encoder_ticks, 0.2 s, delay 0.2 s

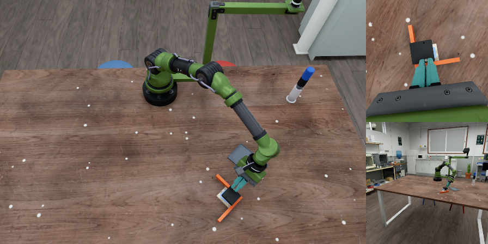R joints -43 57 -6 55 -48 82 -105, 507 292 77, 30 -35 -89, -76 -65 -1, 6. Camera 773 56 1013, -51 4 -86, 4 100 2
1563,2700,1979,2671,1507,2978,849,6

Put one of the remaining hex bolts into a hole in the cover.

1555,2709,1971,2664,1497,2985,851,6
